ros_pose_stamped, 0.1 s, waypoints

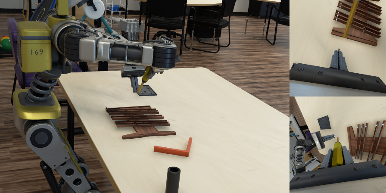R 429 12 956, 0 64 -77, 0 -77 -64, 31. L 434 172 818, 0 -57 -82, -100 0 0, 2. Base. Camera -263 -1587 1481, 37 86 -34, 93 -37 7
right_pose: {position: {x: 0.4288, y: 0.0123, z: 0.9564}, orientation: {x: -0.940, y: 0.002, z: 0.001, w: 0.341}}
right_gripper: {position: 0.0307}
left_pose: {position: {x: 0.4343, y: 0.1718, z: 0.8179}, orientation: {x: 0.674, y: -0.675, z: 0.214, w: 0.211}}
left_gripper: {position: 0.0016}
base: {forward: 0.0000, left: 0.0000, turn_left: 0.000}

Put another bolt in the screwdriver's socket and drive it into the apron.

right_pose: {position: {x: 0.4290, y: 0.0115, z: 0.9576}, orientation: {x: -0.940, y: 0.001, z: 0.001, w: 0.342}}
right_gripper: {position: 0.0207}
left_pose: {position: {x: 0.4288, y: 0.1632, z: 0.8199}, orientation: {x: 0.670, y: -0.672, z: 0.223, w: 0.224}}
left_gripper: {position: 0.0001}
base: {forward: -0.0005, left: 0.0000, turn_left: 0.000}
